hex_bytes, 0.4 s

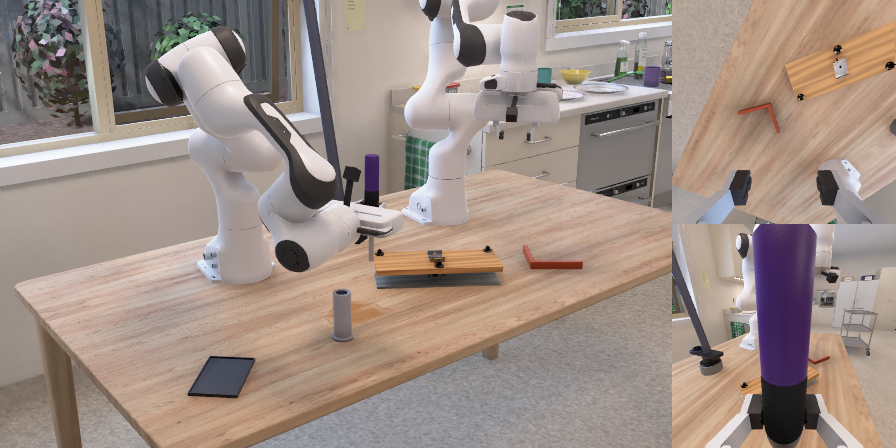R 62 490 1589, 56 -7 83, 83 0 -56, 31. L 423 408 1882, 0 100 0, -95 0 32, 55. Camera 768, -1 31 95, 100 2 0

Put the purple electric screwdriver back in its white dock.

7866C04B9967850811FE64F764892D8017F45744E8
